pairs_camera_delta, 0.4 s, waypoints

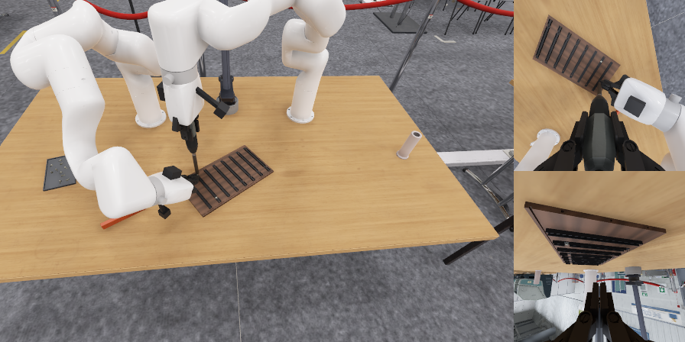R -201 28 814, 43 -15 89, -83 -46 32, 2. L -173 -111 681, -6 64 77, -28 73 -62, 30. Camera 1514, 6 -64 -77

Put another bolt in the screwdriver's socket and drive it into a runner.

R: position x=-1 y=+0 z=+0 rotation rx=+0.1 ry=+0.0 rz=+0.0 grip=-2 | L: position x=-1 y=+1 z=+0 rotation rx=+0.6 ry=-0.9 rz=-1.1 grip=-30
